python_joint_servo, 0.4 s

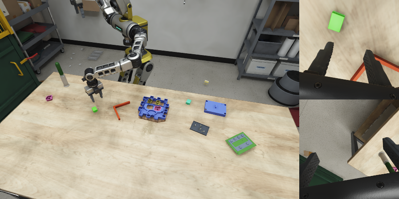R joints -5 131 42 106 -40 103 -140, 302 -267 466, -1 0 -100, -1 100 0, 110. L joints 85 50 -93 72 -91 82 -64, 527 342 120, -1 0 -100, -100 -6 1, 53. Torso joints 397. Base. Camera 769 1258 983, -43 -56 -71, -79 61 0
right.servo_j([-0.096, 2.289, 0.736, 1.856, -0.690, 1.804, -2.435])
right.gripper.move(0.110)
left.servo_j([1.476, 0.865, -1.627, 1.261, -1.586, 1.432, -1.112])
left.gripper.move(0.053)
torso.move(0.397)
base.move(0.000, 0.000, 0.000)

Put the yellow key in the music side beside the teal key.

left.servo_j([1.409, 0.703, -1.628, 1.033, -1.593, 1.364, -1.290])
